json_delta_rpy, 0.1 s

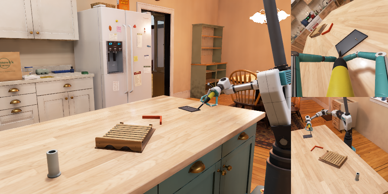R 631 -248 43, 16 86 -48, 25 -51 -82, 20, tips 0 -15 166, 15 10 166, -14 8 166. Base. Camera -245 1261 446, 69 -70 -20, -71 -70 -1

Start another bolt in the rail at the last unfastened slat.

{"arm": {"position": {"x": 0.7, "y": -0.9, "z": -0.5}, "rotation": {"roll": -0.1, "pitch": -1.1, "yaw": 0.7}, "grip": 0.03}}
